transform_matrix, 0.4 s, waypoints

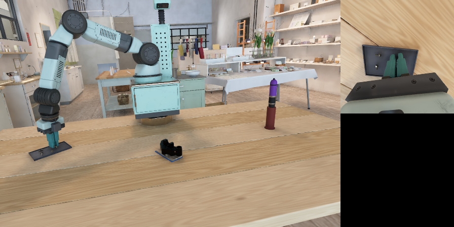R 215 -497 21, -11 -13 -98, -76 65 0, 8. Camera 1149 -133 392, -94 18 -29, 20 98 -6
matrix: -0.644 -0.756 -0.114 0.215 -0.745 0.654 -0.130 -0.497 0.173 0.001 -0.985 0.021; gripper: 0.008

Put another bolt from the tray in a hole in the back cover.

matrix: -0.754 -0.610 -0.245 0.233 -0.580 0.792 -0.188 -0.452 0.309 0.001 -0.951 0.053; gripper: 0.006
